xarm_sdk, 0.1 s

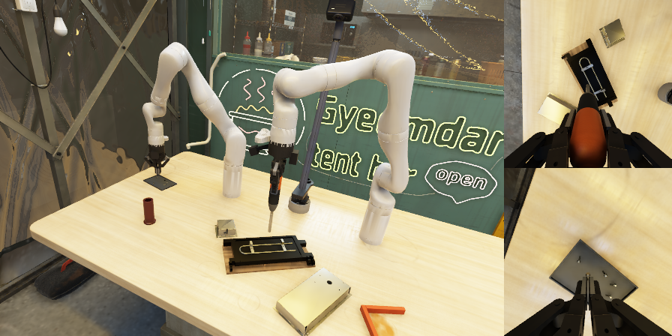R 153 -712 823, 0 0 -100, -50 87 0, 2. L 400 3 1067, 0 0 -100, -99 -17 0, 35. Camera 1173 251 1484, -83 -36 -42, -43 90 8
right.set_servo_cartesian([152.6, -711.7, 822.9, 179.9, -0.1, -150.2])
right.set_gripper_position(17)
left.set_servo_cartesian([400.0, 2.6, 1067.2, 180.0, -0.1, -80.1])
left.set_gripper_position(347)

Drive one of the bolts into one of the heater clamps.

right.set_gripper_position(0)
left.set_servo_cartesian([399.9, 2.6, 1068.3, 180.0, -0.1, -80.1])
left.set_gripper_position(252)
